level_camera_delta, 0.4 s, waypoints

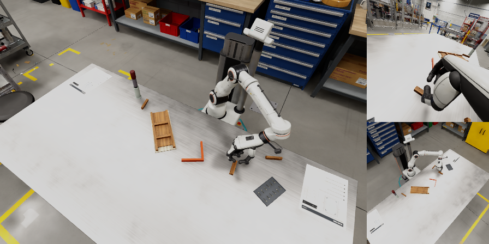R 288 1011 525, -21 93 -31, -97 -14 22, 3, tips 24 49 154, 26 84 157, 9 61 101, -14 57 92, -30 56 81. Base. Camera 1847, 0 78 63, 100 0 0

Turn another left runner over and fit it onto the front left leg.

R499517501480518492499t500500500i500500500m500500504r500500502l500500503 B500500500
